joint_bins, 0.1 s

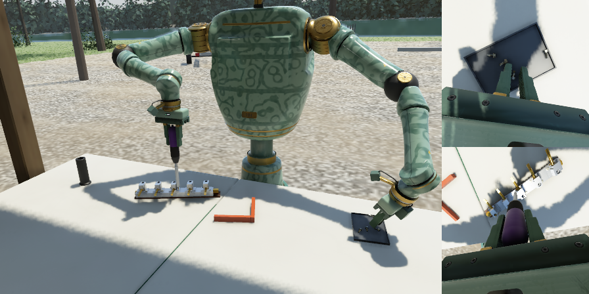R joints 81 50 -100 122 99 -93 101, 363 -202 221, 2 0 -100, 2 -100 0, 32. L joints 42 58 -79 52 135 -80 -119, 327 471 31, -23 -39 -89, -87 50 0, 15. Torso joints 433. Base. Camera 1300 437 618, -84 -41 -35, -42 91 -4

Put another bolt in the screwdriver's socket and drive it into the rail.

127 128 128 127 127 128 127 0 128 127 128 127 128 128 127 25 128 128 128 128
